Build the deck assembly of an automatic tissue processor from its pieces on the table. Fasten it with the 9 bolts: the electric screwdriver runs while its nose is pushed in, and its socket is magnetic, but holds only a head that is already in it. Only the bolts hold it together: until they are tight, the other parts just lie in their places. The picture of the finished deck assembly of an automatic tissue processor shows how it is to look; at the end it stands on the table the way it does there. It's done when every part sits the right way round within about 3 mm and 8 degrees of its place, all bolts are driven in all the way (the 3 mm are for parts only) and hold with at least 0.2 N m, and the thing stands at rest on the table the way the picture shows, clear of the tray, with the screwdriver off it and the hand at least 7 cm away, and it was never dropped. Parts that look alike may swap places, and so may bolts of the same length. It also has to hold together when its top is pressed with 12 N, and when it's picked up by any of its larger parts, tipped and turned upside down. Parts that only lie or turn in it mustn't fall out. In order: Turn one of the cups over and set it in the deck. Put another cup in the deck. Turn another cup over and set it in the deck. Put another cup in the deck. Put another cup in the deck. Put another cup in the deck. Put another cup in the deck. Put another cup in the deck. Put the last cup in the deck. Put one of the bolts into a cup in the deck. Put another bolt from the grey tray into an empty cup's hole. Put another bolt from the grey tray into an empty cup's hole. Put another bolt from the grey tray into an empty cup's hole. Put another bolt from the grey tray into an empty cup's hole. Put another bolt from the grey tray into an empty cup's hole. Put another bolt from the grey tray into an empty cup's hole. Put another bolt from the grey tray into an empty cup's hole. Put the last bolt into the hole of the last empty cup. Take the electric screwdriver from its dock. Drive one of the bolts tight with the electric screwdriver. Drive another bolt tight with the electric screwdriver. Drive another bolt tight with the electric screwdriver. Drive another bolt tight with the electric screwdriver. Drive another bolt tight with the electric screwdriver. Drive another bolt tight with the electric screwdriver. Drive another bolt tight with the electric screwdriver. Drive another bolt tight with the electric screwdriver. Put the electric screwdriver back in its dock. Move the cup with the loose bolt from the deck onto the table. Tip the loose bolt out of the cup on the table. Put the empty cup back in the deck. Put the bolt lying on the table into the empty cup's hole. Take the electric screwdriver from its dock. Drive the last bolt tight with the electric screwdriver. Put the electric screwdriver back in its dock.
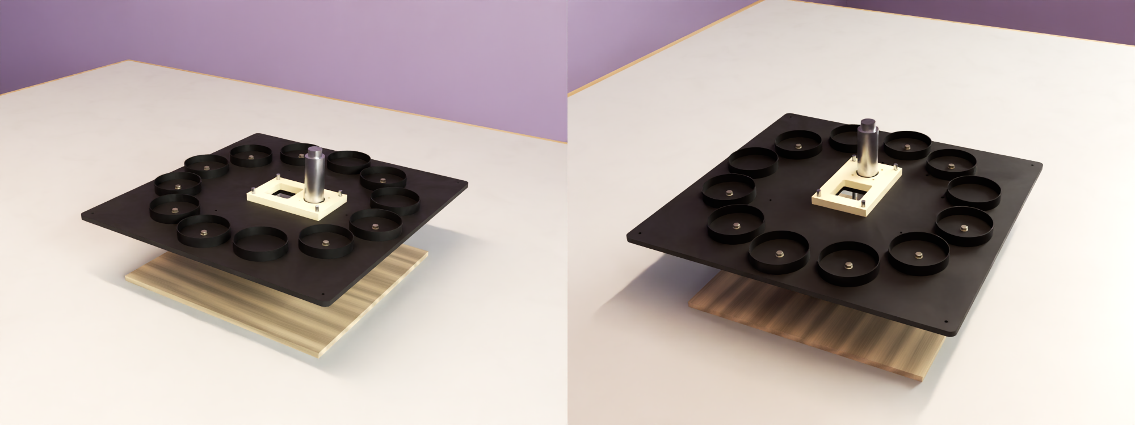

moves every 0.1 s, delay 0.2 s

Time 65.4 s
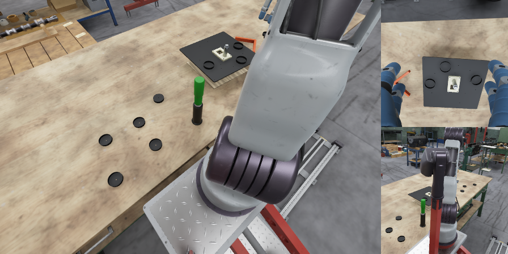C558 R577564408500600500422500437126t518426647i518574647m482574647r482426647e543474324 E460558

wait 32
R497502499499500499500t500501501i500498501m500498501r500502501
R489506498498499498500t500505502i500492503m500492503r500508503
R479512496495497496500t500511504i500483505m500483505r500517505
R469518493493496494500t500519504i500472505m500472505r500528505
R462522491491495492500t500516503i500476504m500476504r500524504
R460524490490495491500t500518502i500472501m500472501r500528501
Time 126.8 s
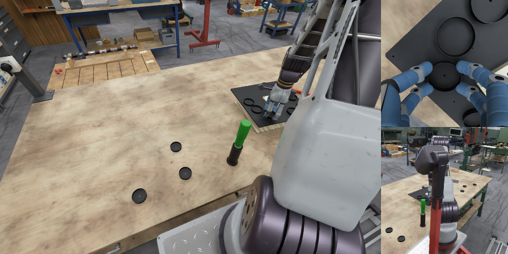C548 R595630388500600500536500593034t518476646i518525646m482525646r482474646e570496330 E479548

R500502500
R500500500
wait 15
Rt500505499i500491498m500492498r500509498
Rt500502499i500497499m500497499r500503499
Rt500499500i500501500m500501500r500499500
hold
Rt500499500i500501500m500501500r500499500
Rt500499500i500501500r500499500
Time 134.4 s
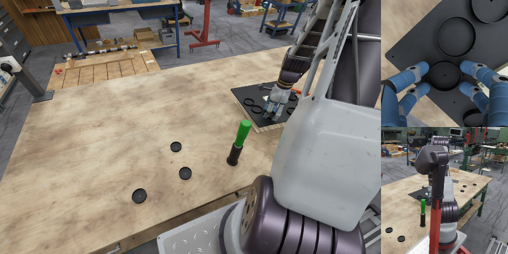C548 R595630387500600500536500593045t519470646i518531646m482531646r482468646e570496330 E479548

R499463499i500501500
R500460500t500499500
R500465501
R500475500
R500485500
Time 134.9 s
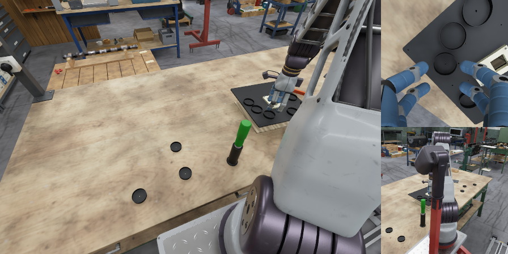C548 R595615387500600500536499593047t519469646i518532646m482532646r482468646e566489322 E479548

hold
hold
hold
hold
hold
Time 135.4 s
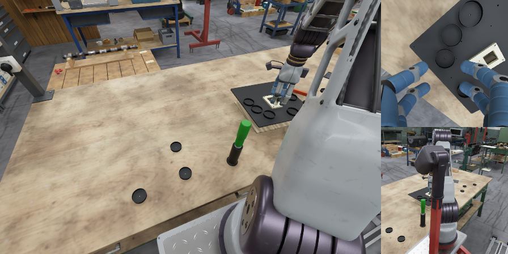C548 R595607387500600500536500593047t519468646i518532646m482532646r482468646e564486319 E479548

B500498500
B500493500
B500484500
B500474500
B500464500
B501457500
B501450500
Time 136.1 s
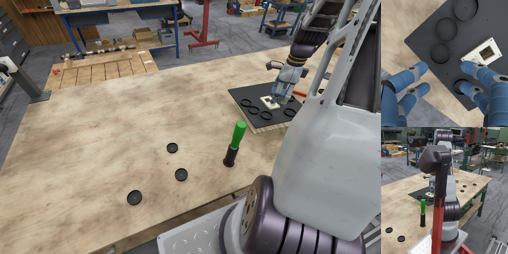C548 R594605387500600500535500594047t519468646i518532646m482532646r482468646e565484318 E479548

B500444501
B500438501
B501434500
B501431500
B500429500
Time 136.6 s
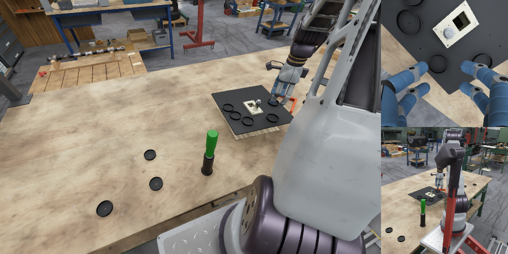C547 R591606391500600500534500594047t519468646i518532646m482532646r482468646e563486322 E479548

B500429501
B501430500
B501432500
B500435500
B500440501
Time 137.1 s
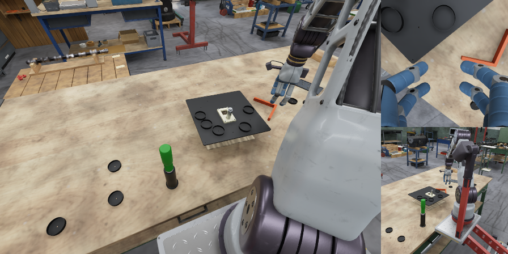C548 R592601389500600500535500594047t519468646i518532646m482532646r482468646e563481320 E479548

B501446501
B501452500
B500459500
B500467500
B500477500
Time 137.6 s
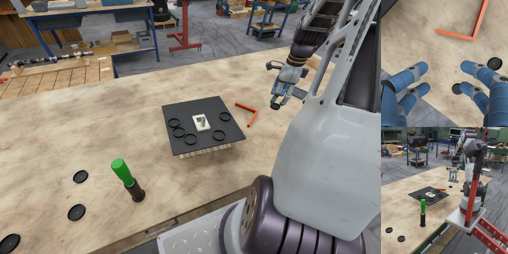C548 R594610386500600500536500593047t519468646i518532646m482532646r482468646e563490318 E479548

B500486500
hold
hold
hold
hold
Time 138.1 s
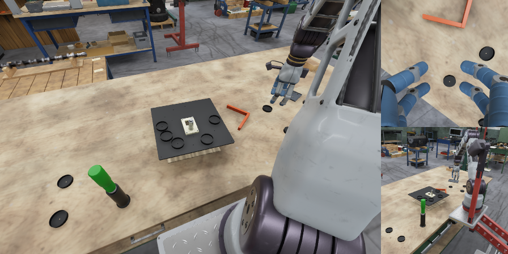C548 R593608392500600500535500594047t519468646i518532646m482532646r482468646e563487323 E479548

hold
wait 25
R502502500501500502500t500499500m500501500
R506506499502500506500
R511511497504501511500t500498500i500502500m500502500r500498500
R516517495506501517500
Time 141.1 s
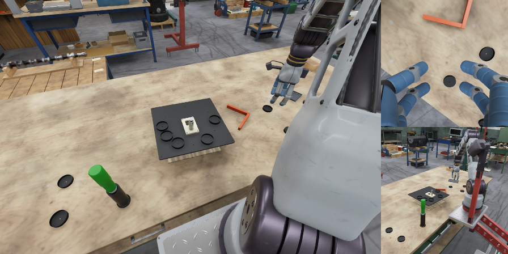C548 R593608392499600501535500594048t519468646i518532646m482532646r482468646e564487323 E479548

R522521494508501521500t500498500i500503500m500502500r500497500
R525523494509501522500
R525524494510501523500t500498500i500502500m500503500r500497500
R524525493510501523500
R524525492510502523500t500497501i500502501m500503501r500497501
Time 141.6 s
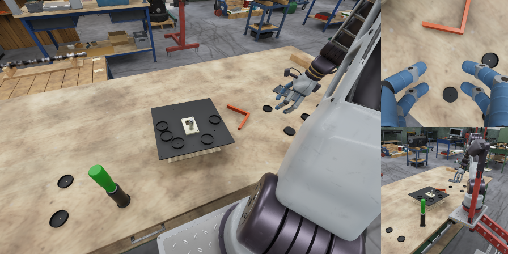C548 R601617390469594512536500593052t519466646i518534646m482534646r482466646e580494325 E479548

R524525492510502523500
R525526493510501523500t500497500i500503500m500502500r500498500
R524527493510501523500i500502500r500499500
R524528493510501523500t500498500i500503500m500502500r500498500
R524528492510501523500i500502500
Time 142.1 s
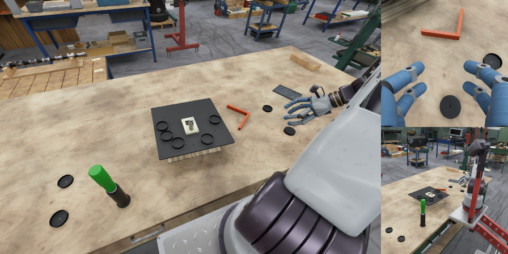C548 R613629387434570528538500592058t519463647i518537647m482537647r482462647e607516327 E479548

R521526493509501521500i500502500m500502500r500498500
R516521495507502516500t500499500
R510514497505501510500
R505506498
hold
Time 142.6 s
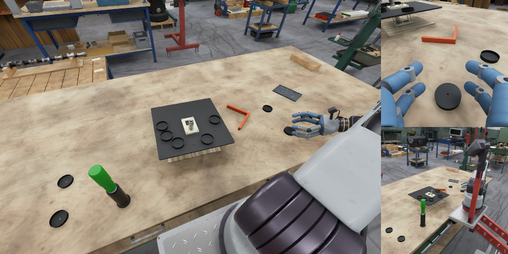C548 R624642384414535538540500592063t519460647i518540647m482539647r482460647e626549325 E479548

R500500500
hold
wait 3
R499501501500500501500
R498503502
R497504502
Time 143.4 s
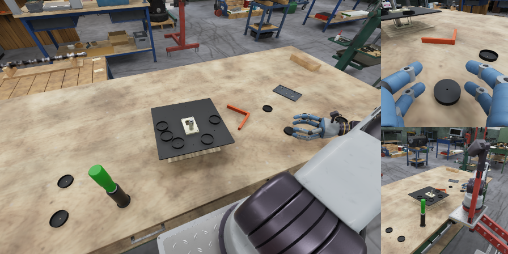C548 R626643383413531539540499591064t519460647i518540647m482540647r482460647e627553325 E479548

R497503502
R497504503
R498504503
R498504502
R499504502
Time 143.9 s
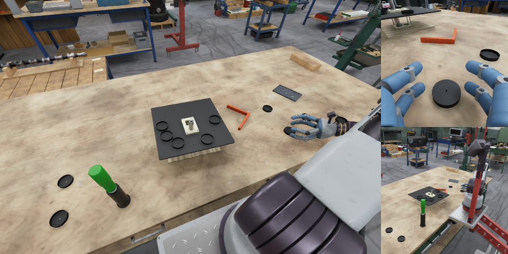C548 R624645384413530538540500592064t519460647i518540647m482540647r482460647e627555326 E479548

R499505502
R499506501
R499506500
R500505500
hold
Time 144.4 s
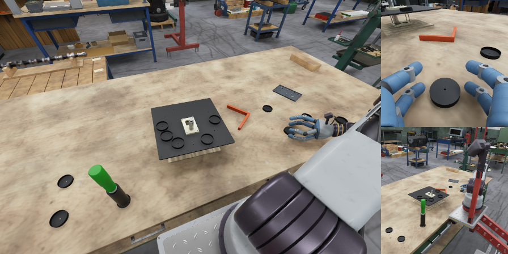C548 R623648385413530538540500592064t519460647i518540647m482540647r482460647e627557327 E479548

R500502500
hold
R500501500
R500501500
R500502500
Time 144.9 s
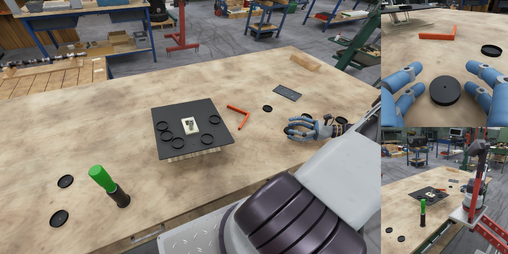C548 R623649385413530539540500591064t519460647i518540647m482540647r482460647e627558327 E479548

hold
R500500500
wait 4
Rt500502500i500498500m500498500r500502500
Rt500505500i500495500m500495500r500505500
hold
Rt500505500i500495500m500495500r500505500
Rt500505500i500495500m500495500r500505500
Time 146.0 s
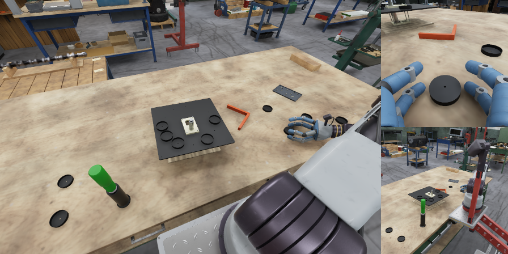C548 R623649385413530539540500591061t519462647i518538647m482539647r482461647e627558327 E479548

Rt500505500i500495500m500495500r500505500
Rt500505500i500495500m500495500r500505500
Rt500505500i500495500m500495500r500505500
Rt500505500i500495500m500499500r500501500
Rt500505500i500495500
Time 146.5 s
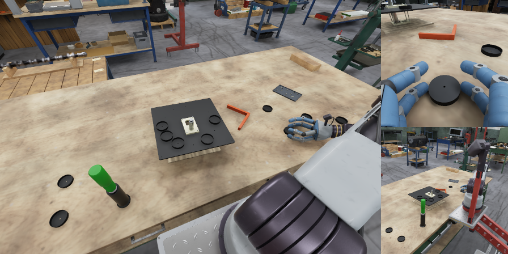C548 R623649385413530539540500591046t519469647i518531647m482533647r482466647e627558327 E479548

Rt500505500i500495500
Rt500505500i500495500
Rt500505500i500495500
Rt500505500i500495500
Rt500505500i500495500
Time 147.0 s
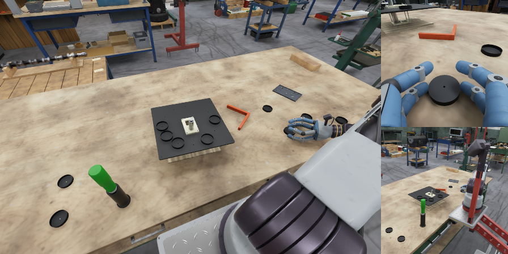C548 R623649385413530539540500591031t519477647i518524647m482532647r482466647e627558327 E479548

Rt500505500i500495500
Rt500505500i500495500
Rt500505500i500495500
Rt500505500i500495500
Rt500505500i500495500
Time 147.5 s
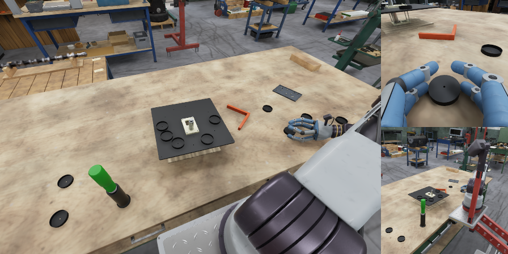C548 R623649385413530539540500591016t519485647i518517647m482532647r482466647e627558327 E479548

Rt500505500i500494500
Rt500505500i500494500
Rt500505500i500494500
Rt500502500i500497500
Rt500502499i500496498m500494499r500506499
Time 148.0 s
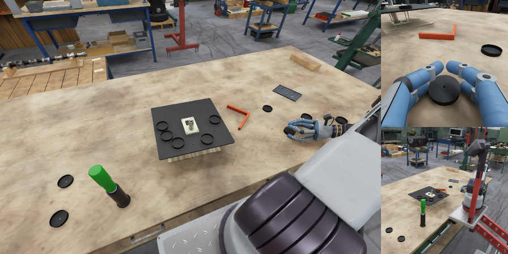C548 R623649385413530539540500591001t519493647i518509647m482532647r482466647e627558327 E479548

Rt500502498
Rt500504499i500495498m500493499r500507499
Rt500503499
Rt500503499
Ri500495498
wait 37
R500499500
R500494500
R499487500
R496481499499499499500
R491478499498498497500
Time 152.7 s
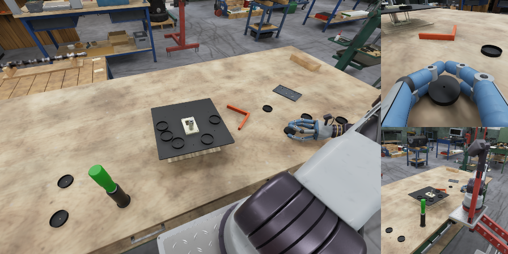C548 R623648385413530539540500591000t519495647i518507647m482531647r482467647e627557327 E479548

R482474497497496493500
R474471495496493489500
R468468494495491486500
R464469493494491484500
R462472492495490483500
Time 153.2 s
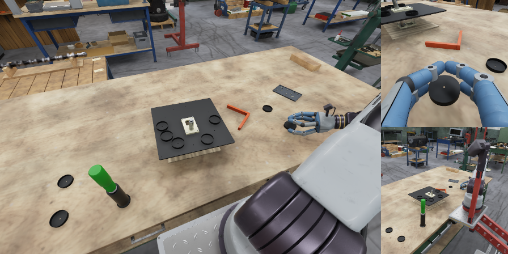C548 R616636384414540532535500594000t519495647i518507647m482531647r482467647e621539327 E479548

R461477493495490483500
R461483493496490483500
R461487491497490482500
R462492491497489482500
R462495491497489482500
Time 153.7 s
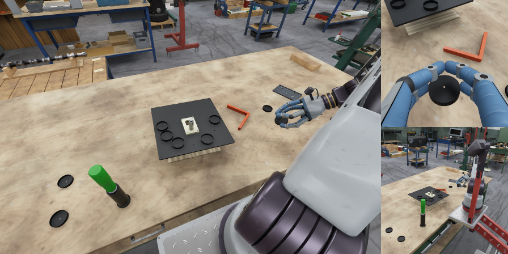C548 R596624379427567514519500598000t519495647i518507647m482531647r482467647e599509327 E479548

R462499491498490482500
R462500490499490482500
R462502490500490482500
R462504490501490482500
R461505489501490482500
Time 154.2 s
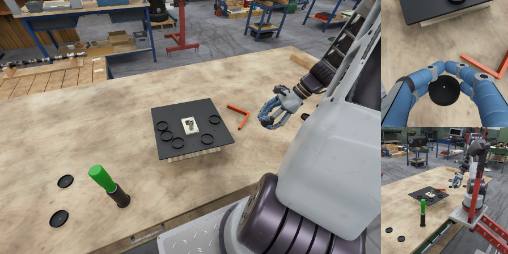C548 R577622373452588500500500600000t519495647i518507647m482531647r482467647e576492325 E479548

R460506489502490482500
R461507489503491482500
R464508489503491483500
R471507492503492487500
R479505495502494491500
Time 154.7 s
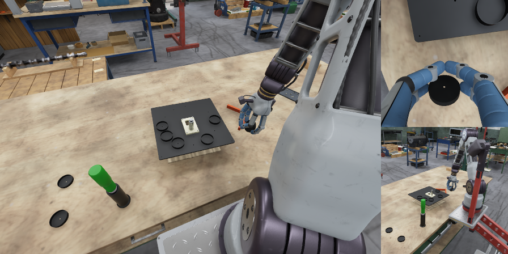C548 R557626367484599498482500598000t519495647i518507647m482531647r482467647e554483321 E479548

R489503497501497495500
R496501499
hold
hold
R500500500
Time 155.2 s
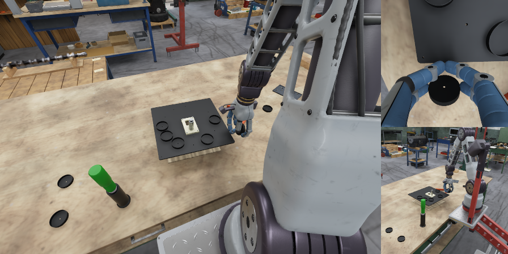C548 R548628365499600500473500596000t519495647i518507647m482531647r482467647e544482320 E479548

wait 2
R499500499
R493500497
R487501496500501500500
R485500496
R486500496
R488499496
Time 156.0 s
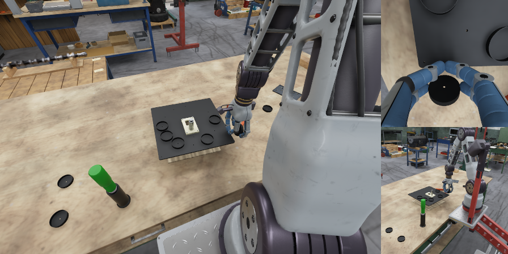C548 R545628364499600500474500596000t519495647i518507647m482531647r482467647e543482320 E479548

R489500497
R489500497
R488501497
R489502497
R490503497
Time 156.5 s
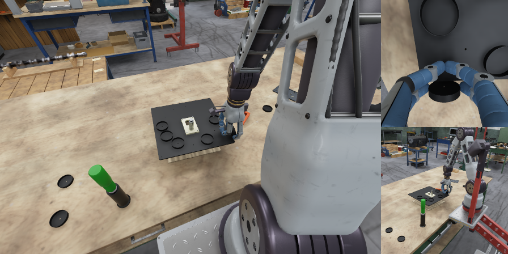C548 R538628362499600500474500597000t519495647i518507647m482531647r482468647e539481319 E479548

R490504497
R491503498
R495502499
hold
hold
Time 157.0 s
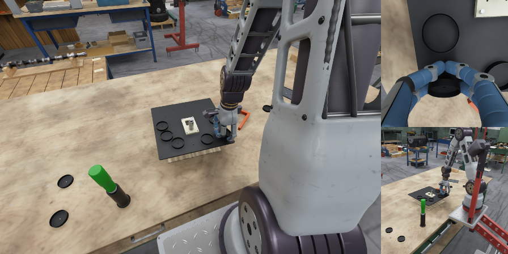C548 R533630360499600500474500597000t519495647i518507647m482529646r482470647e536482319 E479548

hold
hold
R499500500t500505498i500492497m500493499r500507499
R498501500t500508496i500488494m500488497r500512497
R497502500t500509495i500486493m500487496r500513496
Rm500487497r500513497
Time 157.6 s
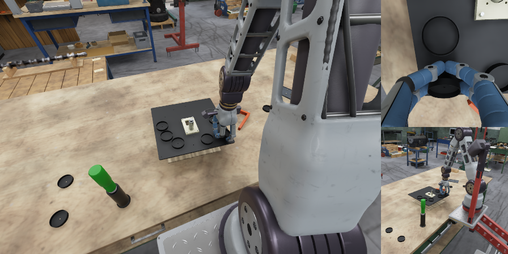C548 R532630360499600500474500597000t519495647i518507647m482528646r482470647e536482320 E479548

R500502500
R500502500m500488497
R500502500i500487494
hold
R500500500
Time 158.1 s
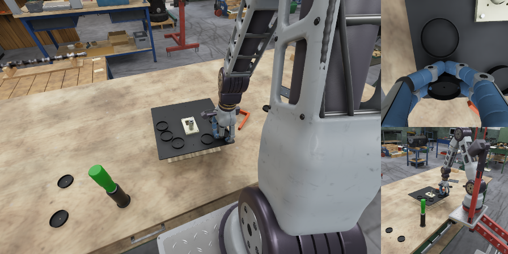C548 R532631360499600500474500597000t519495646i518506646m482528646r482471646e536482320 E479548

hold
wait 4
Rt500504498i500492496m500490498r500511498
Rt500490500i500507499m500496499r500505499
R499500500t500477501i500521500m500502500r500499500
Rt500476501i500524501m500503500r500498500
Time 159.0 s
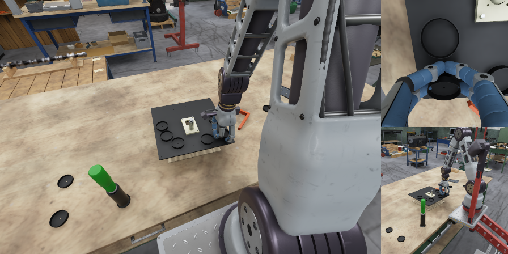C548 R532631360499600500474500597000t519495646i518506646m482528646r482471646e536482321 E479548

hold
Rm500502500
Ri500504500m500501500
Rm500500501
Rt500496500i500504500m500503500r500496501
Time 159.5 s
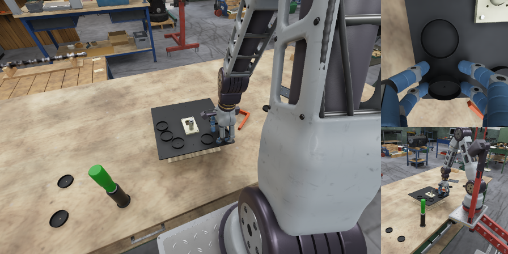C548 R532631360499600500474500597043t519470647i518529647m482531646r482469646e536482321 E479548

Rr500495501
Rt500497500r500497500
Rt500500499i500501500m500501500
Rt500497500i500503500m500503500r500495500
Ri500503500r500495500
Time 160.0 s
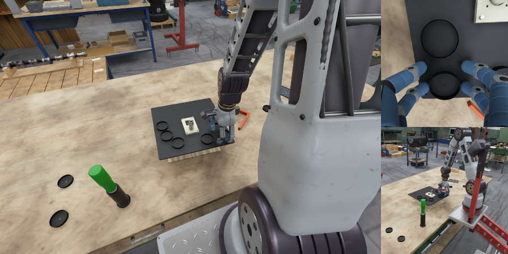C548 R532631360499600500474500597051t519466647i518533647m482534647r482466647e536482320 E479548

Ri500503500r500495500
Ri500501500m500501500r500497500
Rt500497500i500504500m500504500r500495500
Rt500496500i500505500m500505500r500493500
Rt500496500m500504500
hold
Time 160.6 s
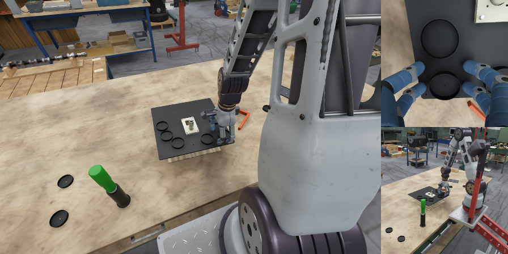C548 R532631360499600500474500597058t519463647i518536647m482537647r482461646e536482321 E479548

hold
Rr500502500
Rr500503500
hold
Rr500503500
hold
Rr500503500
Rr500501500
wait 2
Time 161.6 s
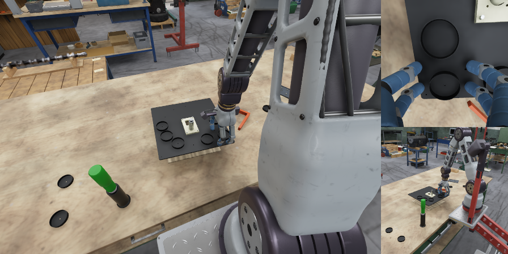C548 R532631360499600500474500597066t519459647i518541647m482541646r482459646e536482321 E479548

R503500501
R508500502
R511500502
R511500503
R507500503
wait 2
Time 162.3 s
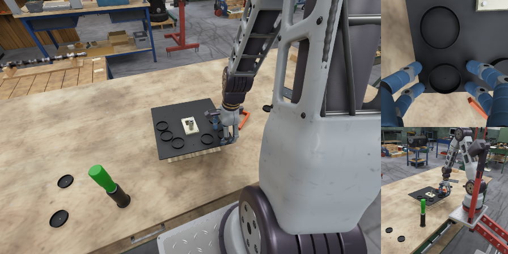C548 R535631361499600500474500597066t519459647i518541647m482541646r482459646e538483321 E479548

Rt500502500i500498500m500498500r500503500
Rt500506500i500494500m500494500r500506500
Rt500509500i500491500m500491500r500509500
Rt500511500i500489500m500489500r500511500
Rt500511500i500488500m500488500r500512500
Rt500511500i500488500m500488500r500512500
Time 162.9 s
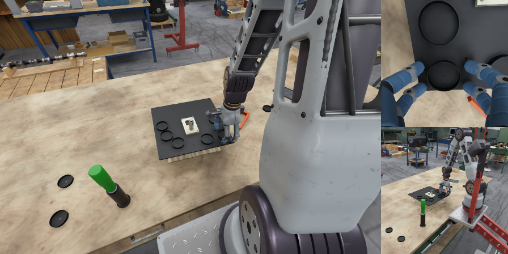C548 R536631362499600500474500597056t519464647i518536647m482536647r482464646e538483321 E479548

Rt500503499i500497499m500497499r500503499
Rt500505498i500493498m500493498r500507498
Rt500509497i500488496m500488496r500512496
Ri500487496m500487496
hold
Ri500488497
